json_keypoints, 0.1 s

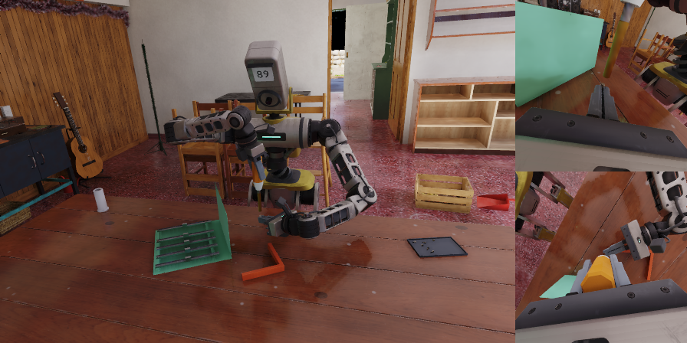R 374 15 1004, -18 19 -97, 70 72 1, 33. L 386 22 838, -50 -83 -24, -86 52 0, 2. Base. Camera 1347 304 1417, -89 -27 -37, -26 96 -6
{"right": {"points": [395.3, -7.3, 1120.2, 355.5, -3.7, 1004.0, 392.1, 34.0, 1004.5]}, "left": {"points": [446.2, 121.2, 867.2, 376.5, 27.2, 838.4, 395.1, 15.9, 838.4]}, "base": [0.0, 0.0, 0.000]}

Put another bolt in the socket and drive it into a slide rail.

{"right": {"points": [395.1, -7.2, 1120.1, 358.8, -0.1, 1004.0, 388.5, 30.4, 1004.4]}, "left": {"points": [446.1, 121.3, 867.3, 377.2, 26.9, 838.4, 394.3, 16.5, 838.4]}}
